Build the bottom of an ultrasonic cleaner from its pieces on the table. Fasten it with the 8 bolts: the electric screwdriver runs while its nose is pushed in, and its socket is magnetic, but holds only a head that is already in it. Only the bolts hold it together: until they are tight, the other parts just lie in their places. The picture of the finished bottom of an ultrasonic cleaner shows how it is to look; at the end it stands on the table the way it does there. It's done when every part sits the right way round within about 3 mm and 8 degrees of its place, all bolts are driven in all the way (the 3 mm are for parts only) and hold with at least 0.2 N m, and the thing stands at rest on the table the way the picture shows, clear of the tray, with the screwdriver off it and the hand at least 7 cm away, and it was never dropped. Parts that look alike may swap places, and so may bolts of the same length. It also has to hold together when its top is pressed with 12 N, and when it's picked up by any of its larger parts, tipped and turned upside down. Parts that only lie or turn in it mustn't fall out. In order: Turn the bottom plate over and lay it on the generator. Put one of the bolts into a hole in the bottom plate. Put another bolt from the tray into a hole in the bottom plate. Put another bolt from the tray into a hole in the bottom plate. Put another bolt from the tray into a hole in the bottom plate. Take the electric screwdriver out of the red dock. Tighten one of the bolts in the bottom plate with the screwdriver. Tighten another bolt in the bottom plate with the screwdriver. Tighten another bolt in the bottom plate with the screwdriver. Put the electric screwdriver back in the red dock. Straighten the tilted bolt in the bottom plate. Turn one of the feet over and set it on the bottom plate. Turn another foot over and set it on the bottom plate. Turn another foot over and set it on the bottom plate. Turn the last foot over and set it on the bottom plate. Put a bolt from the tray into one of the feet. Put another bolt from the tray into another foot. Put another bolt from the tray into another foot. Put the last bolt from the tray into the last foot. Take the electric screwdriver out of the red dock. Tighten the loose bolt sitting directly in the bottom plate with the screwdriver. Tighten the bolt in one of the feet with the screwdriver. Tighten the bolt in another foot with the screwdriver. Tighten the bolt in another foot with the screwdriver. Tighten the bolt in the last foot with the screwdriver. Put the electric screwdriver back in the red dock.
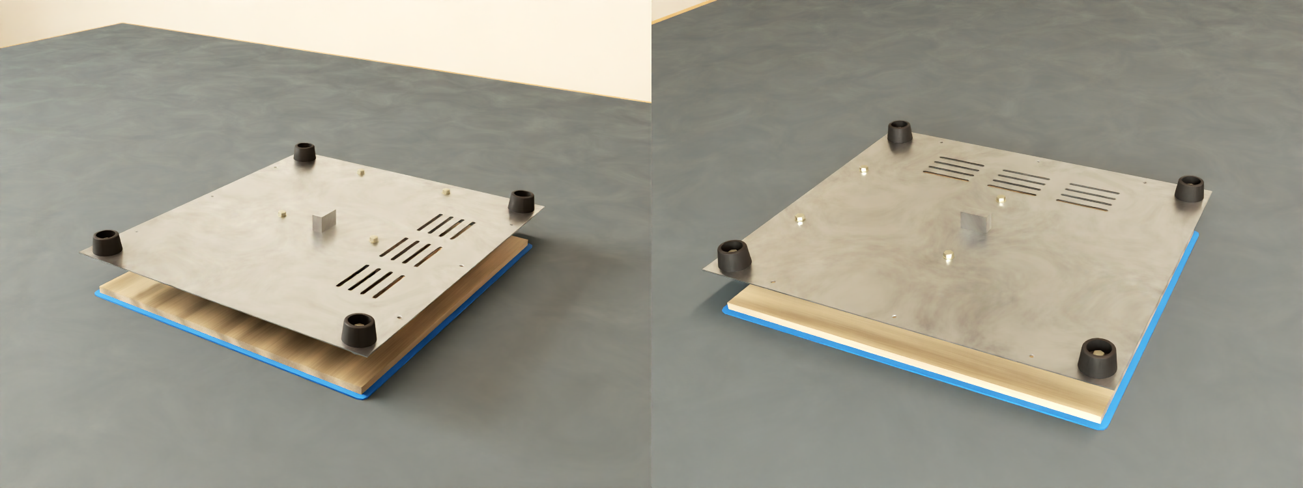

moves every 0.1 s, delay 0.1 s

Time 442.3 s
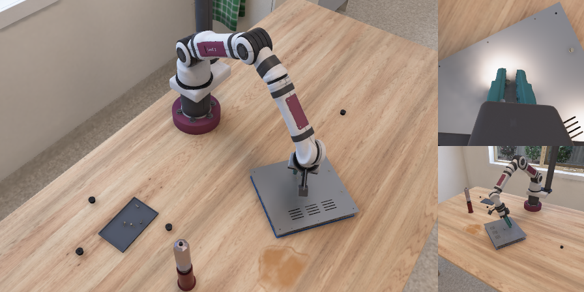C550 R565729420508590543597502477024

R527495540508498498500
R529497542509498498500
R530499542509498498500
R530500542509498498500
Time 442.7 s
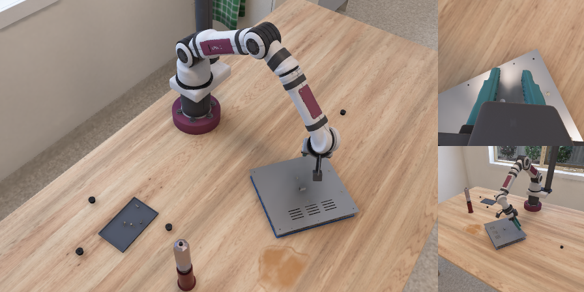C550 R575727434508586551598503480029

R529501543508499498500
R528502543508499498500
R528502544508499498500
R528502544508498498500
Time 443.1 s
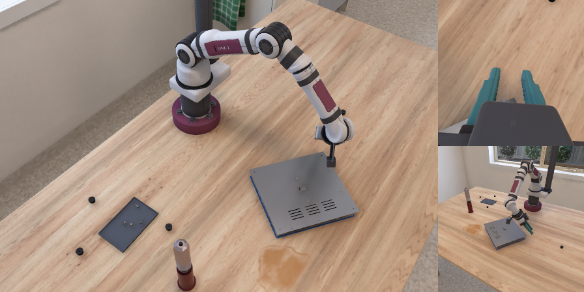C550 R589728453508578561599503483029

R528502543508499498500
R529503541508499498500
R530504541508499498500
R530505541508499498500
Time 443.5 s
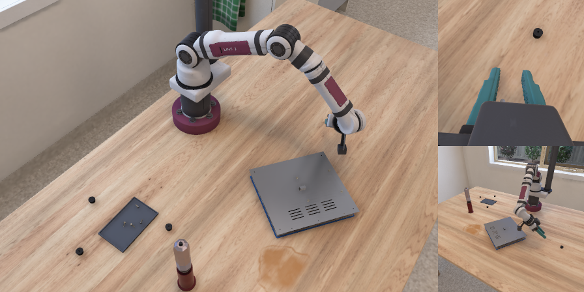C550 R601729471508571570599503486029

R528506541508500497500
R525507539507500497500
R522509536506500498500
R515512524504500499500
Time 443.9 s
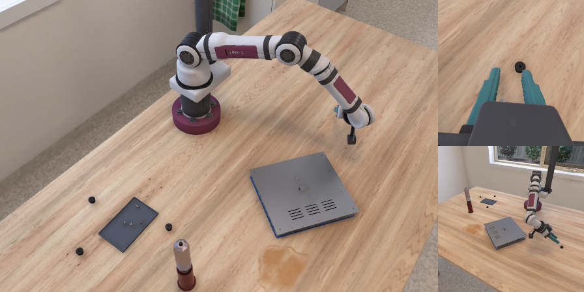C550 R610732485508565576599502488029

R508514511
R504510503501501499500
hold
hold
